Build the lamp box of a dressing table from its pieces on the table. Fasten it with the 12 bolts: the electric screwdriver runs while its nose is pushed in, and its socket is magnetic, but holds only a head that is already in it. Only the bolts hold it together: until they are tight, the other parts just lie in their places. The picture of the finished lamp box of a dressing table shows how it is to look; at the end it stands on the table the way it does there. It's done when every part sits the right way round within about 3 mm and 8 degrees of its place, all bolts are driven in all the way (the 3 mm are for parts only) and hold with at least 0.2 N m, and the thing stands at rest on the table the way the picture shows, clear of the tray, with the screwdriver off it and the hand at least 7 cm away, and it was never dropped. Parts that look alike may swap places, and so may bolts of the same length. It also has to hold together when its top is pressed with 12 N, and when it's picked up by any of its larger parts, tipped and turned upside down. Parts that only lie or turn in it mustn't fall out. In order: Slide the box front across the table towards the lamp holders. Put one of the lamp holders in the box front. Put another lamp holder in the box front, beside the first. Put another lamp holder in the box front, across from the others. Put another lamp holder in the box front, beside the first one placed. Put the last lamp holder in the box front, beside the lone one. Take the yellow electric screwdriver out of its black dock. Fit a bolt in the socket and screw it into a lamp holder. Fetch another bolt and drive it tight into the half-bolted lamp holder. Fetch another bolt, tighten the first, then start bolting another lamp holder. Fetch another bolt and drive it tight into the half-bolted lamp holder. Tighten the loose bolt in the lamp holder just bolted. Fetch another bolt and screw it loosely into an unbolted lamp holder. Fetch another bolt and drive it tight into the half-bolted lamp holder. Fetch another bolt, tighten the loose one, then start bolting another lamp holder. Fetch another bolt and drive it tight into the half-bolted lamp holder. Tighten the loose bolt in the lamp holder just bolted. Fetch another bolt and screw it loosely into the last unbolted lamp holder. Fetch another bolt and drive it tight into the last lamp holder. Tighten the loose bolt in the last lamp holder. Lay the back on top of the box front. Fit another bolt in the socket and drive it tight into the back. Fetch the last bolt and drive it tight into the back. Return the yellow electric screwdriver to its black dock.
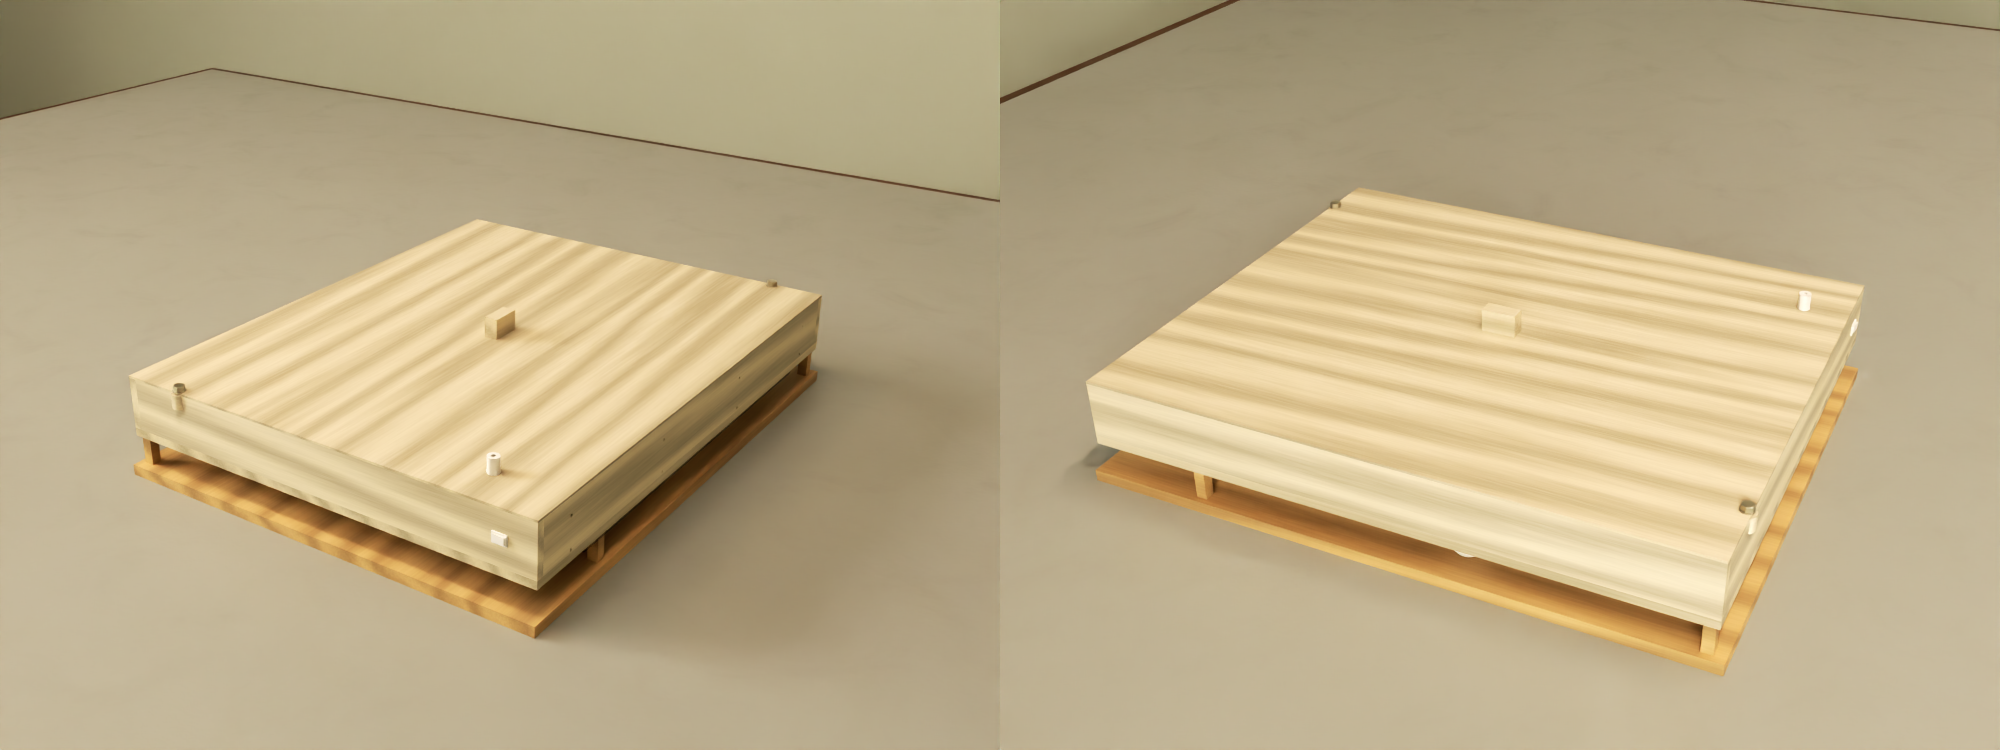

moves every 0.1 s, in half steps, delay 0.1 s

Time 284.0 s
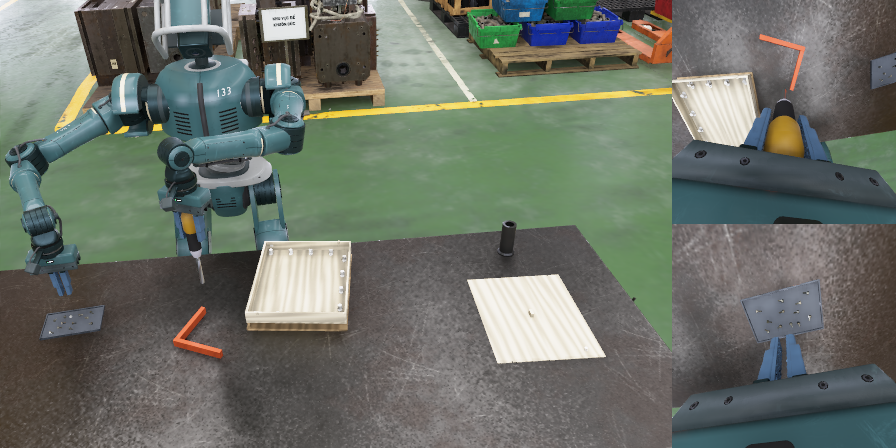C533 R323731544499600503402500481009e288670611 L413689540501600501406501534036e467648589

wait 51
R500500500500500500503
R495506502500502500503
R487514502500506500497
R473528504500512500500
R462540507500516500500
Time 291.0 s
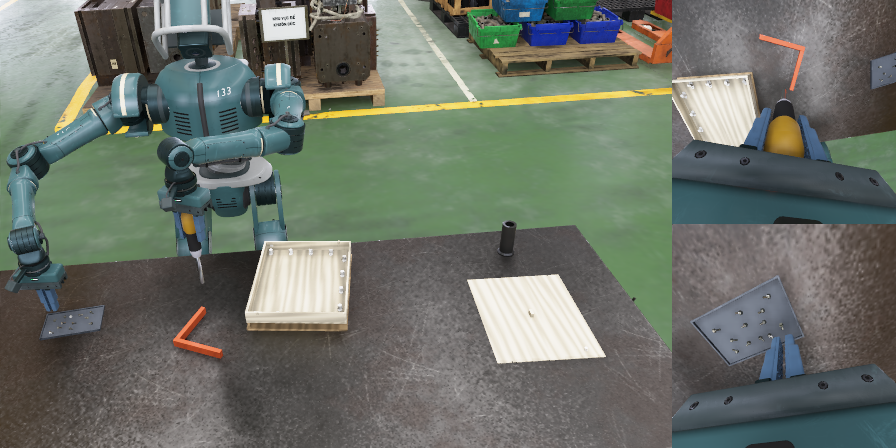C533 R309745546500600503400500500006e286674615 L413689540501600501406501534036e467648589

hold
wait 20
R502504501500498500500
R502512501500496500500
R503522499500494500500
R501530498500494500500
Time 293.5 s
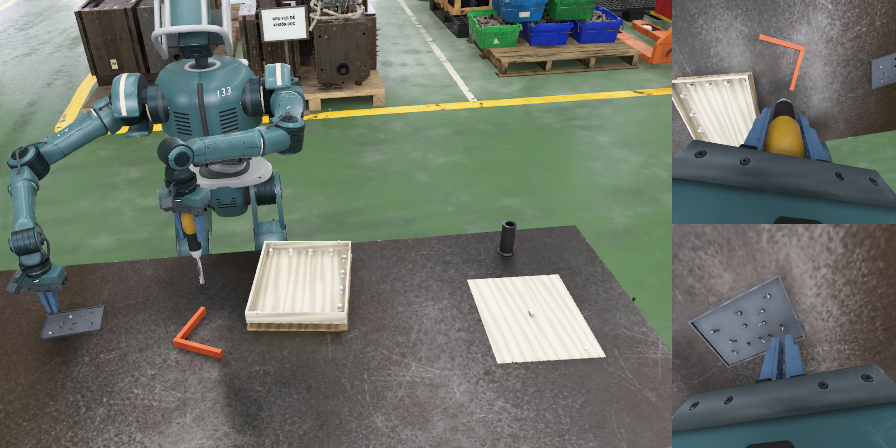C533 R309746546500600504400500499006e286674615 L413689540501600501406501534036e467648589

R500526500500496500500
R500516500498496499500
R501508498
hold
hold
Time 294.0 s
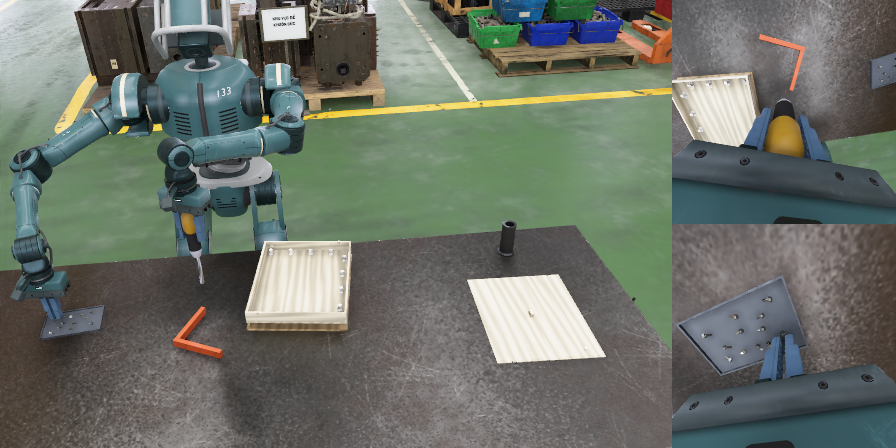C533 R310751545500600503400500496006e287676614 L413689540501600501406501534036e467648589

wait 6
R499502502
R499504502
R500506500
R500508500
R500508500
R500500500
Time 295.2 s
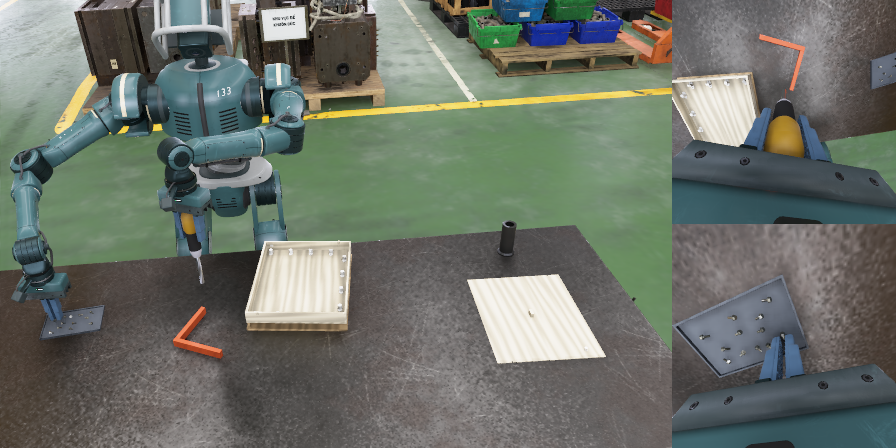C533 R310752545500600503400500496006e288677614 L413689540501600501406501534036e467648589

hold
hold
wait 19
R500500500500500500494
hold
hold
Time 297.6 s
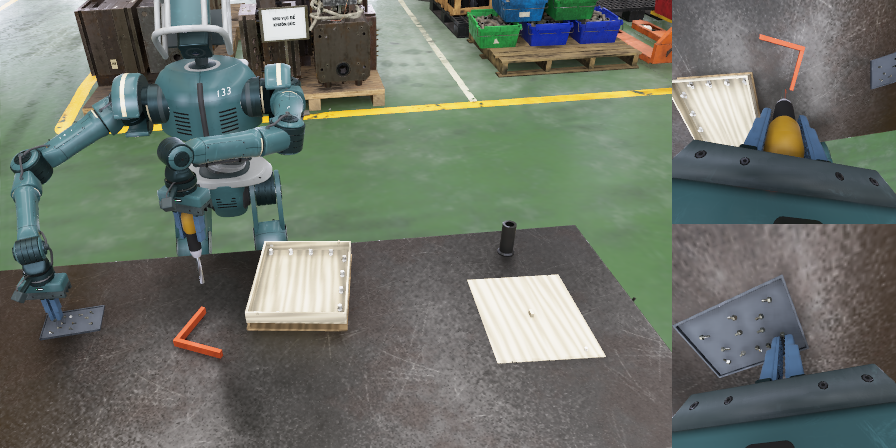C533 R310752545500600503400500496003e288677614 L413689540501600501406501534036e467648589

hold
hold
hold
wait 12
R500498500
R499488502 L499498502
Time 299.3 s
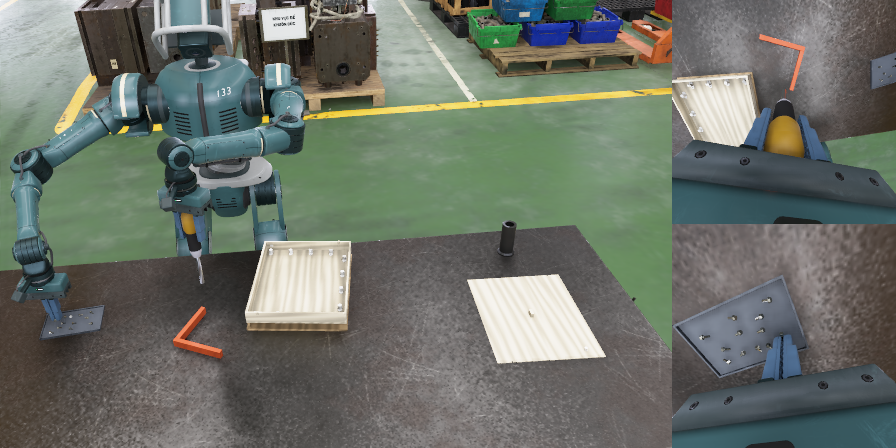C533 R310752545500600503400500496002e288677614 L413689540501600501406501534036e467648589

R505476503499498497500 L497498505
R527466505498490490500 L495498513
R550464508495478479500 L492498520
R576474510489466469500 L491498522
R595488513484460462500 L489498521
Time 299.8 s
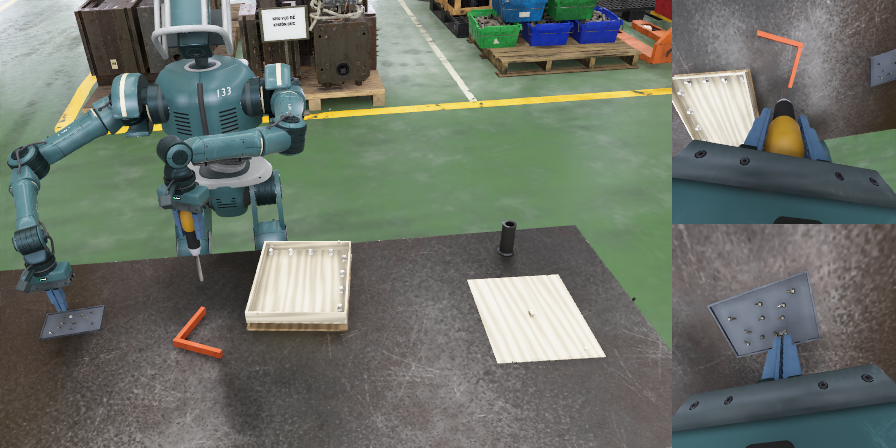C533 R317745547510599500402510484002e285675616 L411689543501600501406501534036e468648589

R606492512478458459500 L489500521
R610490514475456458500 L488500523
R610490514472458458500 L488500523
R607490515469460459500 L489500521
R607490519464462461500 L490500520
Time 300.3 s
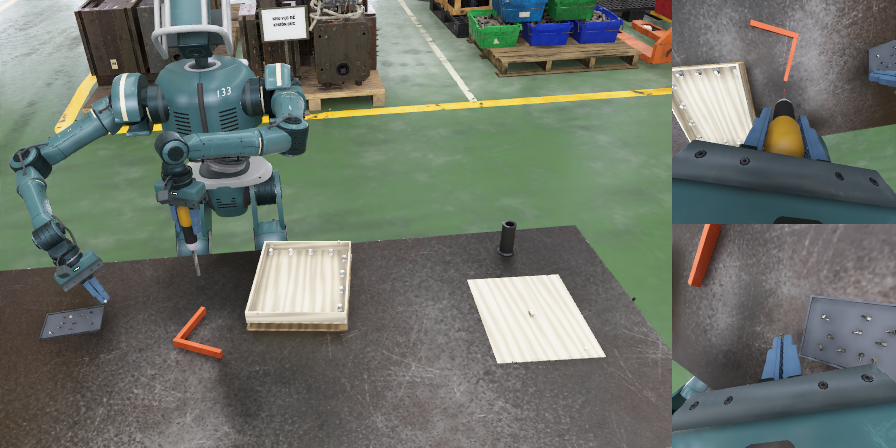C533 R346742551548587491426535443002e284678621 L408689549501600501406501534036e469649589

R606488521461464462500 L492498520
R604488518459466463500 L491498522
R603488515457470462500 L491500522
R602486517454474463500 L491502522
R599484518453476464500 L492502520
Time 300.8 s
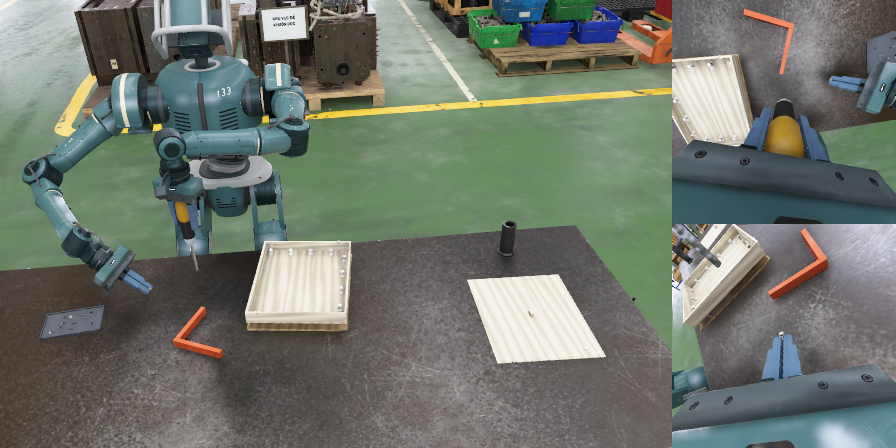C533 R374739556579559483461527412002e287689625 L406690555501600501406501534036e470650590

R595486516453480469500 L495504513
R589492510457486473500 L496506507
R579500505470492480500 L499506502
R564508497483496489500 L498506499500502500500
R546510494493498496500 L500506500
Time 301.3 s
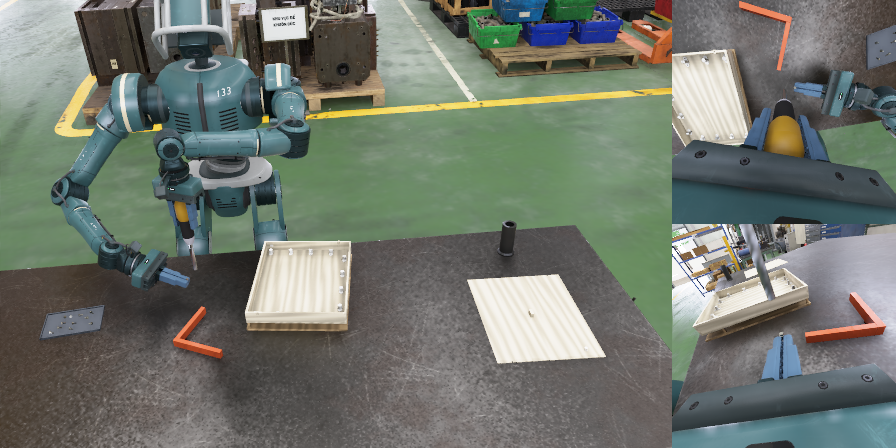C533 R397738559593531479478502403002e300706629 L405692557501600501406501535036e470651590

R528508494 L500504500
R513504496
hold
hold
hold
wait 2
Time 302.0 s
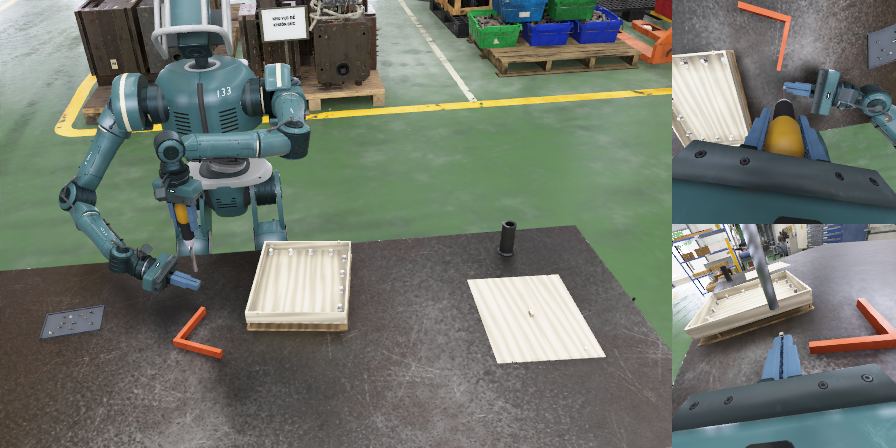C533 R403739558593530479478500402002e305710627 L405693557501600501406501535036e470652590

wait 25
L500500500
L499510502
L499520502
L500528500
L500528500
L502522501
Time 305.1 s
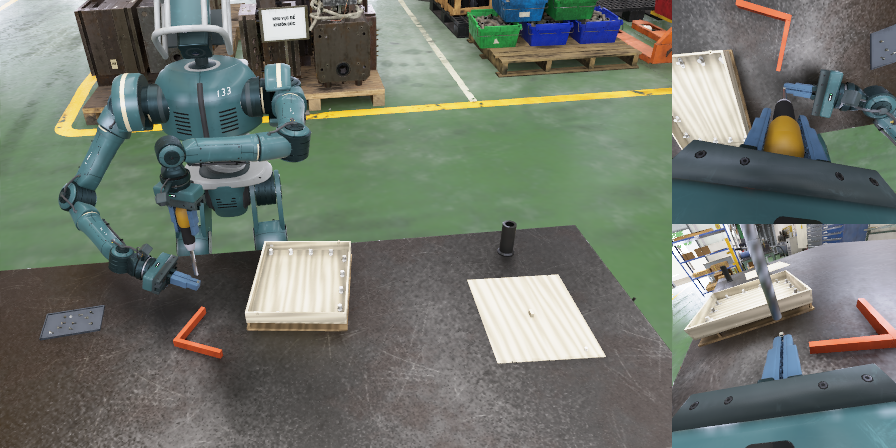C533 R403739558593530479478500402002e305710627 L404697557501600501406501535036e470654590

L502512501
L499506502
hold
hold
hold
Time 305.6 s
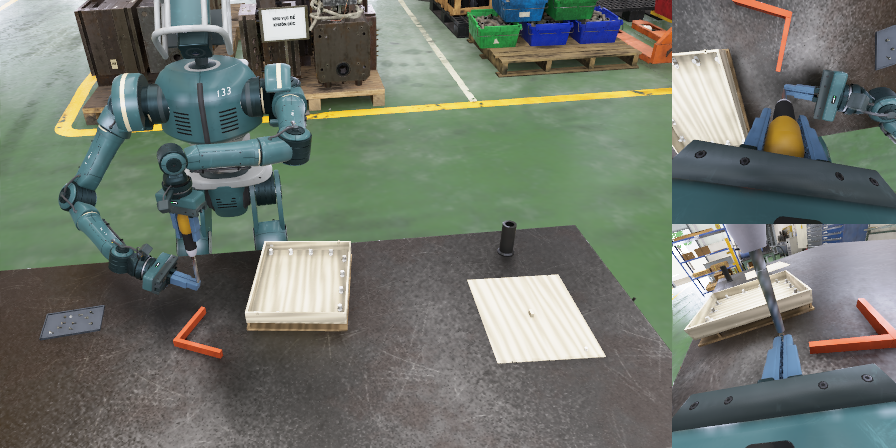C533 R403739558593530479478500402002e305710627 L404701557501600501406501535036e471656590

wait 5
L500502500
L500506500
L502508501
L502508501
L502508501
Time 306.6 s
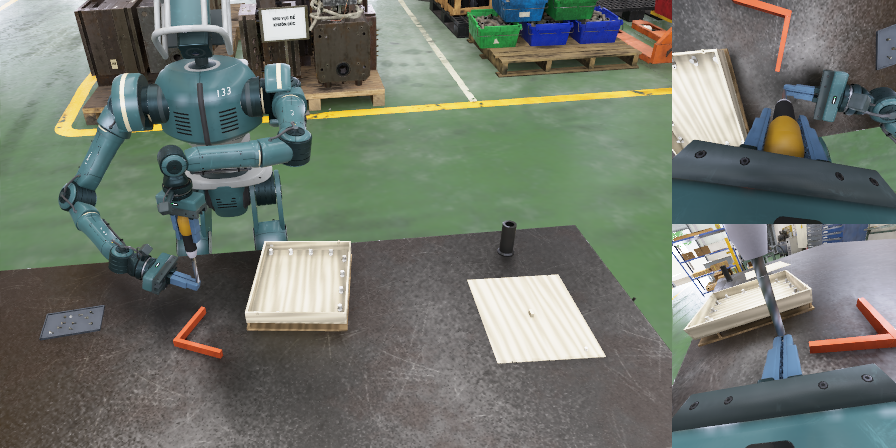C533 R403739558593530479478500402002e305710627 L404702558501600501406500535036e471656590

L500508500
hold
hold
R500494500 L500506500
hold
hold
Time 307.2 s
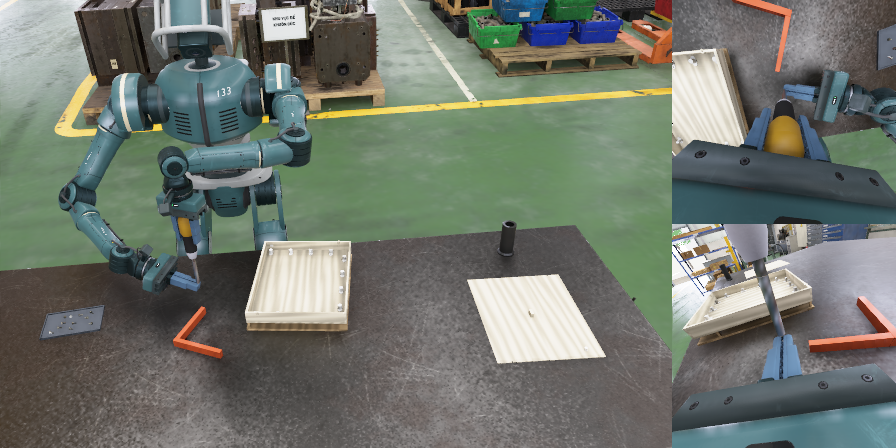C533 R403740558593531479478500402002e305710626 L404703557501600501406501535036e471657590

L502506501
L502506501
hold
hold
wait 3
Le500494500
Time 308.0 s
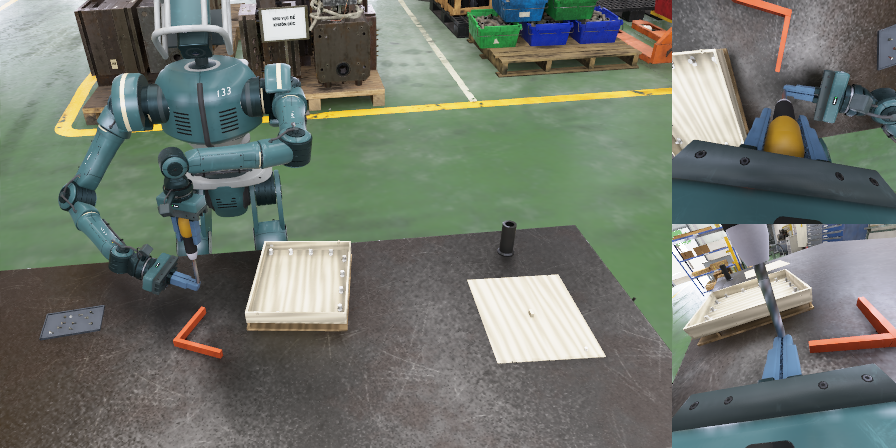C533 R403739558593530479478500402001e305710626 L404703557501600501406500535036e471657590

hold
hold
hold
hold
hold
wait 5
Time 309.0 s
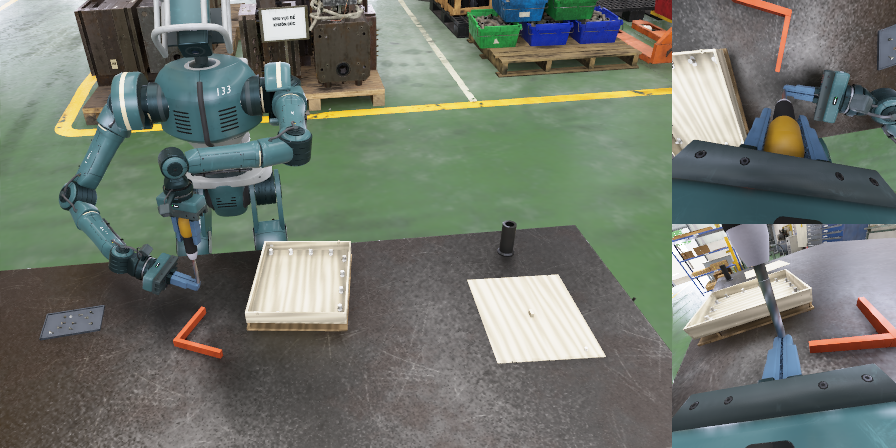C533 R403739558593530479478500402001e306709627 L404703557501600501406500535036e471656590

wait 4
L500506500
L502508501
L502508501
L500504500
L499502502
L499502502
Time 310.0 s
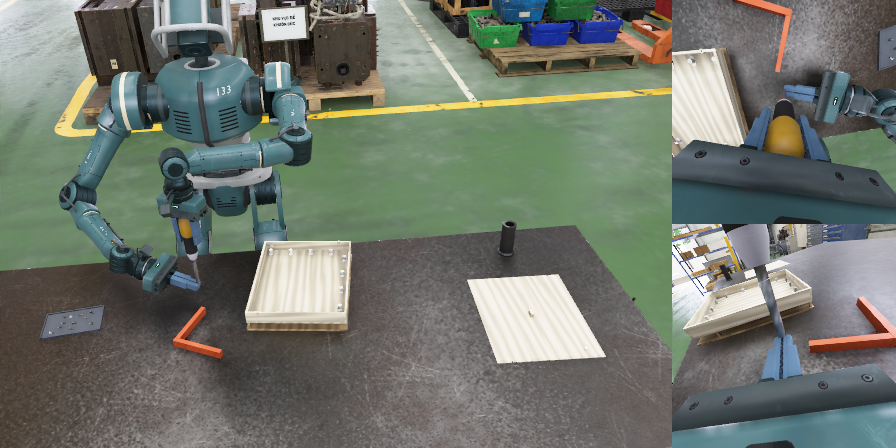C533 R403739558593530479478500402002e306709627 L405703557501600501406500535036e471656590

hold
hold
hold
hold
hold
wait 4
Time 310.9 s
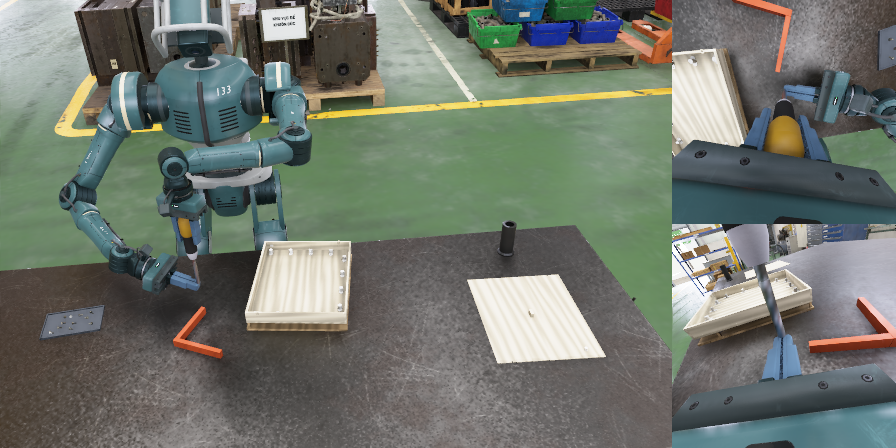C533 R403739558593530479478500402001e306709627 L404703558501600501406501535036e471656590

hold
hold
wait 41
R500498500499500497514
R500498500499500497509
L499502502
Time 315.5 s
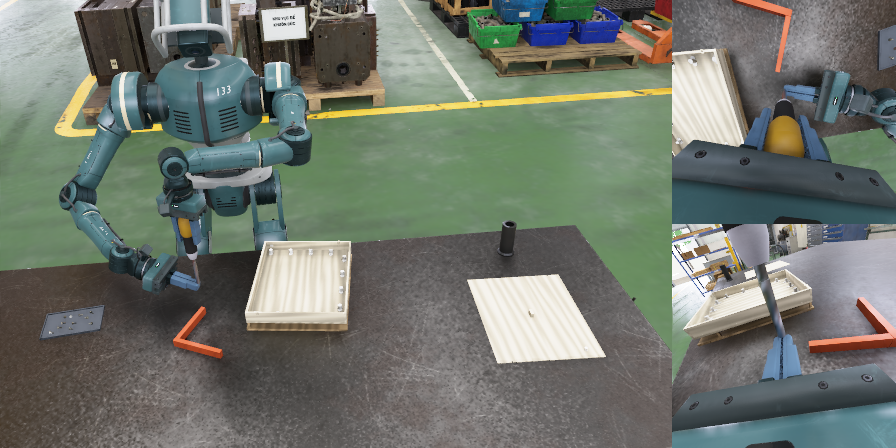C533 R403739558593530479478500402004e306709627 L405703557501600501406501535036e471656590

hold
L500498500
R499500502500500500497
R500500500500500500495 L500496500
R500500500 L500494500
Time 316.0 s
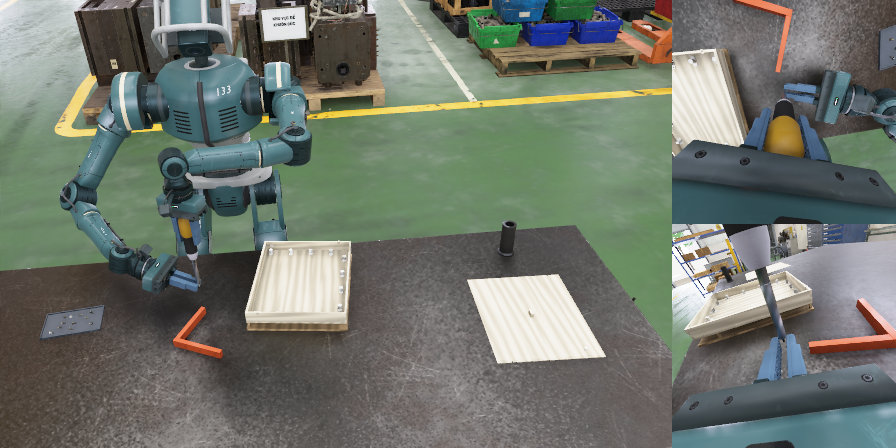C533 R403739558593529479478500402009e306709627 L405703557501600501406501535036e471656590

L500492500
R496500500 L503484499
R486500502501500503514 L511474497
R462500503501500507500 L531472492
R438496502502500514496 L554480483
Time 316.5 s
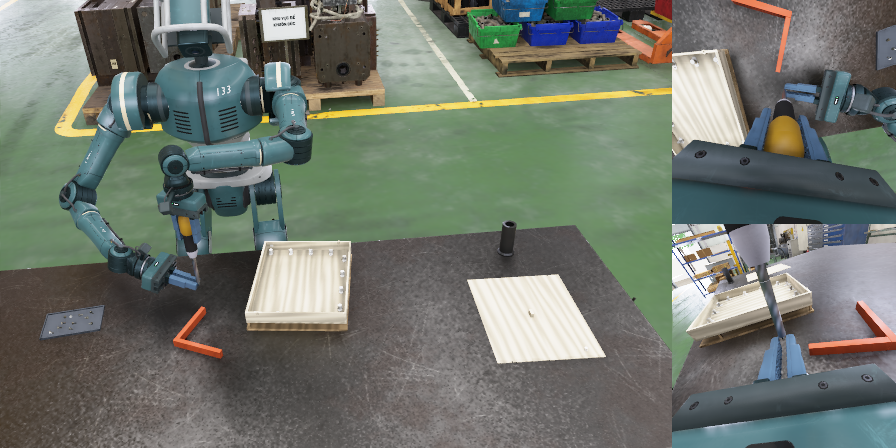C533 R402738558593530479478500402012e305709627 L405701557501600501406500535036e472655590

R416500492502498530500 L576488474
R404508482505496547500 L590492470
R399512473506494557500 L595496468
R398516467508494563500 L597500469
R392518464509494565500 L595502468
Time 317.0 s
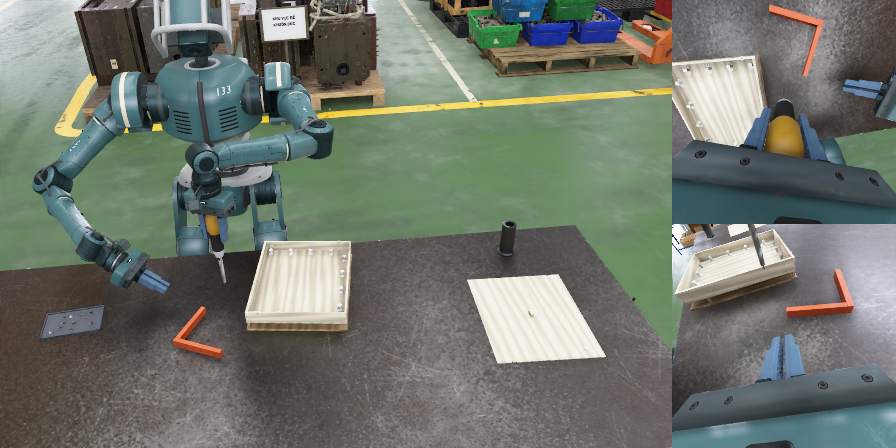C533 R380739555579559483482496402006e292693623 L426698551501600501406501535036e486653593

R391516463509494565500 L593502469
R389514463510492564500 L595500468
R390510465510492564500 L600498468
R393508467511492562500 L602496469
R401508469513490558500 L596496471
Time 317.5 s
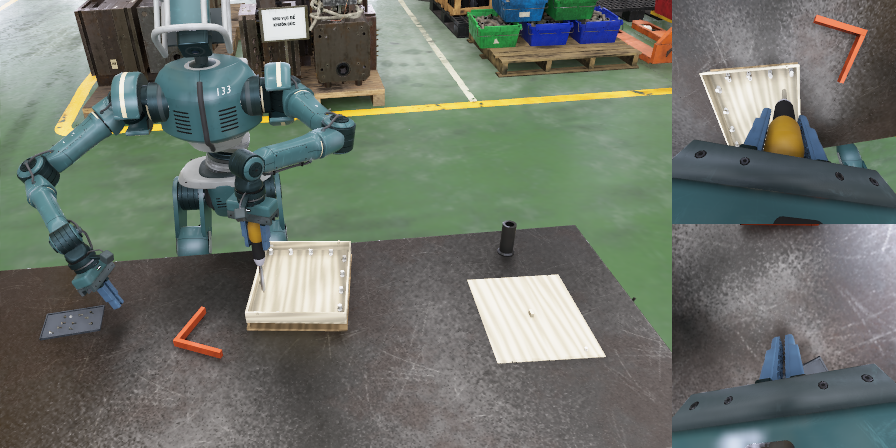C533 R350743544532594492491495401006e292680611 L452699542501600501406501535036e500654599

R424506477511492544500 L584500474
R451502486506496528500 L568504477
R476502494502496513500 L540508487
L516510495
L504508497
